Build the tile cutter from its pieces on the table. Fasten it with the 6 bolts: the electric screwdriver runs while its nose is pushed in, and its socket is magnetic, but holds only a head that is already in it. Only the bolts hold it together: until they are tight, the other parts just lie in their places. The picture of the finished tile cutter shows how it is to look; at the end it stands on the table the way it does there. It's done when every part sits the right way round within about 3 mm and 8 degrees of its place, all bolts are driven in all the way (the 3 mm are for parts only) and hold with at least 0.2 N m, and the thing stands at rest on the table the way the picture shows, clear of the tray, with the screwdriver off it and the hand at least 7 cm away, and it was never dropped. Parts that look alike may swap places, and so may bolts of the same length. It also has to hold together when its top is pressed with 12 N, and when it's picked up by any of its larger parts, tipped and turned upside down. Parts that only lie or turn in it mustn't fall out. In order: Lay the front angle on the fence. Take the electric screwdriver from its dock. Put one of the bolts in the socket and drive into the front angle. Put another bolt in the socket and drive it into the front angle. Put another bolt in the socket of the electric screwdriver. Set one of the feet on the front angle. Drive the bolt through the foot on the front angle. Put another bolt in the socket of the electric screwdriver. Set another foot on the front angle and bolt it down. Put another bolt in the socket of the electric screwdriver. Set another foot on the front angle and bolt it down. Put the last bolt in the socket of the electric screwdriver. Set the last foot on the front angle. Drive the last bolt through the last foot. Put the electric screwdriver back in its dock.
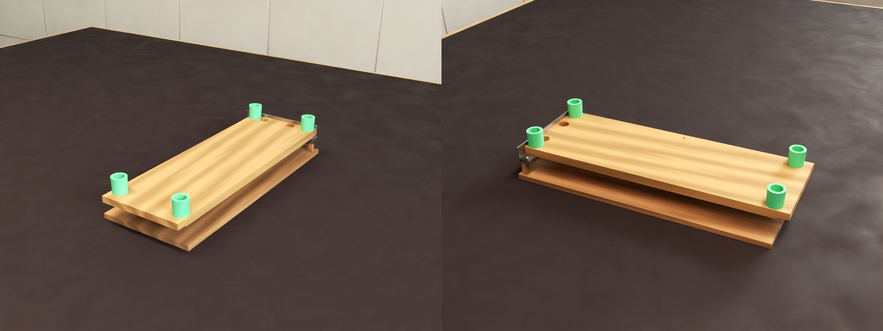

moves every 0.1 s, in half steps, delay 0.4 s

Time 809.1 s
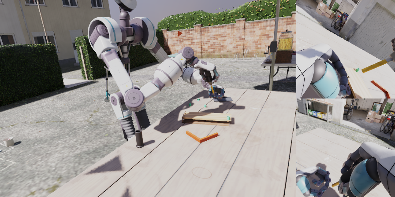C518 R597582575521593531589495454024t523536653i534579653m508582653e471587522 L609619586452540422414498552000t525450633i528434635m509444581e544576731

R500498500
hold
hold
hold
hold
hold
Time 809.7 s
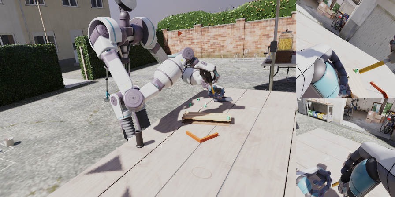C518 R597582575522592531589495454024t523536653i534579653m508582653e470587522 L608619585452539421414498551000t525450632i528434635m509444581e543577730

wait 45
Lt500496499i501503499m500500499
Lt500496498m500500498
Li501504498
Lt500496498
hold
Lm500500499
hold
Lt501496498
